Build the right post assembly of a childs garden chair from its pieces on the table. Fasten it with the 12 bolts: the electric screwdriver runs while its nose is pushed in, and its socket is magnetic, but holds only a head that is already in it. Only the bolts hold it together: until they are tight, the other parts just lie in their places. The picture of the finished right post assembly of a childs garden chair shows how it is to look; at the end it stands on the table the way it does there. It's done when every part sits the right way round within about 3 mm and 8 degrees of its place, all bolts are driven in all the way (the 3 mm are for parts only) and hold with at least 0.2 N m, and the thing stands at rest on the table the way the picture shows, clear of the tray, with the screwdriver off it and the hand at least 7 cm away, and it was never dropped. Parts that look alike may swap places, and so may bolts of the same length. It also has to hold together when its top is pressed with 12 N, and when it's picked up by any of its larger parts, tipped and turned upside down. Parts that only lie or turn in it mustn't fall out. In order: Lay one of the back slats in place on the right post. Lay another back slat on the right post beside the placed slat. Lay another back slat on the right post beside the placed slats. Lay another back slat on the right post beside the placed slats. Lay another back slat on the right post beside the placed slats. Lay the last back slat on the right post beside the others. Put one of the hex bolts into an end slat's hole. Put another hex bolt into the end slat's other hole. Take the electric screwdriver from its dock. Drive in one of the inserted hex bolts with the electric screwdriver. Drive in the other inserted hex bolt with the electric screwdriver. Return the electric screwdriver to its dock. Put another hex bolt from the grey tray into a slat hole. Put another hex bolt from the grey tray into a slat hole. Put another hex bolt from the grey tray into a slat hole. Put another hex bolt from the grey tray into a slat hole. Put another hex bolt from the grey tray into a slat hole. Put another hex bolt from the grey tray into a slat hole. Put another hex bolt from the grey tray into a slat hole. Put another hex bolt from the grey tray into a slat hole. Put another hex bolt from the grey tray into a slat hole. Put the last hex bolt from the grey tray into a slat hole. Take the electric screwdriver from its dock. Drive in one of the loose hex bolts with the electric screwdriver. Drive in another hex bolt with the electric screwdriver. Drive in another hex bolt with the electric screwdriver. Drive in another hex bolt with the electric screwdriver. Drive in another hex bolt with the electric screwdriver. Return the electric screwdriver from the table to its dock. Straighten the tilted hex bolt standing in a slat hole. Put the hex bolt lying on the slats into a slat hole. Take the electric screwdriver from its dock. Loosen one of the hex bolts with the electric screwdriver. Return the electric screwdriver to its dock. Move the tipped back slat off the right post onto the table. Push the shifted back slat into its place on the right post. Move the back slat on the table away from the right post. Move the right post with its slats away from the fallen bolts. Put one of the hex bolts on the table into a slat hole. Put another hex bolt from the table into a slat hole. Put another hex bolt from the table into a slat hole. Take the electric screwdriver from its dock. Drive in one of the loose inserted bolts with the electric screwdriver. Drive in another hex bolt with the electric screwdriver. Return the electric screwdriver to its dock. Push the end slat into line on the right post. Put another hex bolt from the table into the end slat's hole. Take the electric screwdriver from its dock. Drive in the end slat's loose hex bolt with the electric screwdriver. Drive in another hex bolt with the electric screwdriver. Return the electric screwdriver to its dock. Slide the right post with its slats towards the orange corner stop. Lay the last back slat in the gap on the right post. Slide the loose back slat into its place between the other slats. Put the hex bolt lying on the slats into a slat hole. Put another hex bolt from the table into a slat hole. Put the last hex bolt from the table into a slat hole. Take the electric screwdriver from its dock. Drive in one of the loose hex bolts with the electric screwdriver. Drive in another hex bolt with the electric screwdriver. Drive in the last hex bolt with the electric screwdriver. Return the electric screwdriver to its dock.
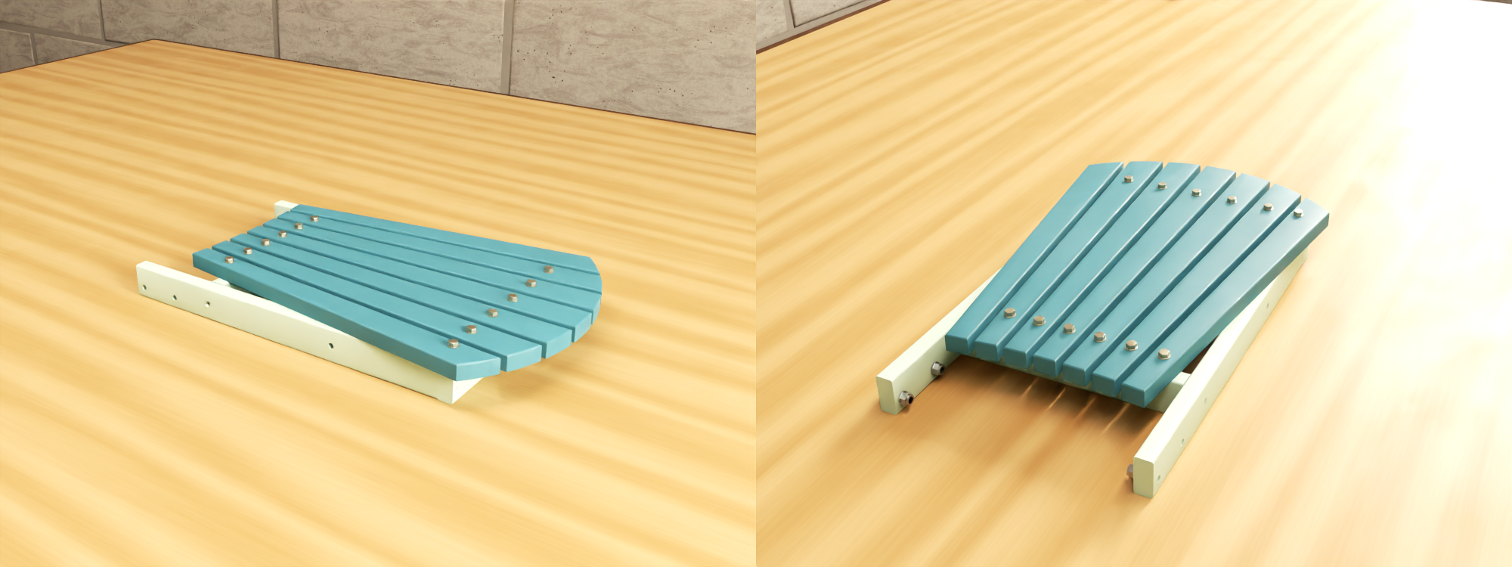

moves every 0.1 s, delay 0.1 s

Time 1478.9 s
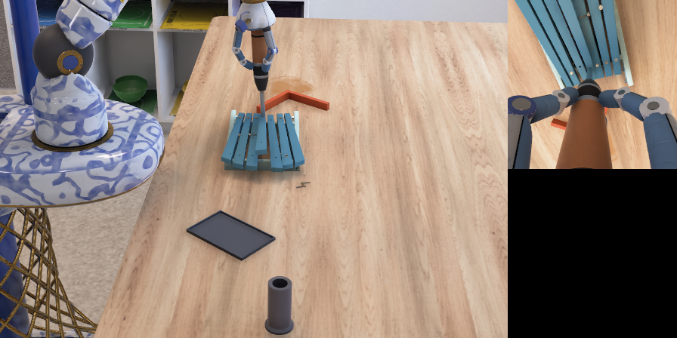C529 R503685711506599492436510576027t500474646i516508644m487517645e463585654

hold
hold
hold
hold
hold
